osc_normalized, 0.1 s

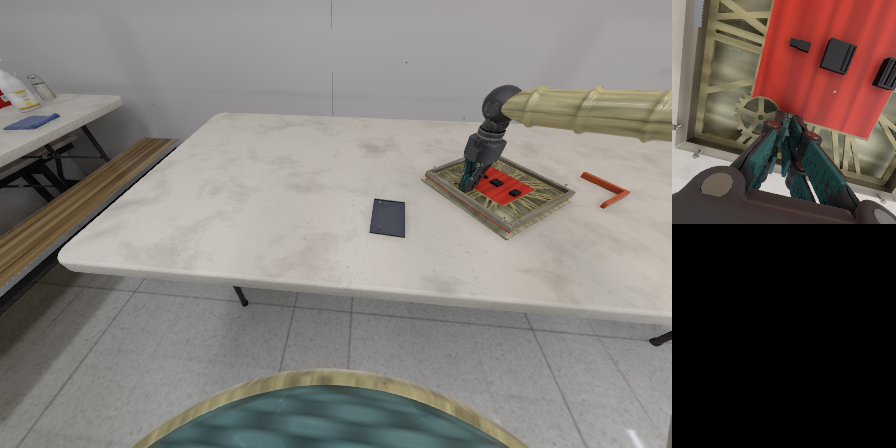R 814 -332 809, 3 -3 -100, -81 -59 0, 6. Base. Head 6 44. Camera 132 8 1258, 71 8 -70, 11 -99 0

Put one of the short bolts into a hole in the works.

[-0.003, 0.001, -0.002, 0.000, 0.000, 0.000, 0.89, 0.000, 0.000, 0.000, 0.000, 0.000]
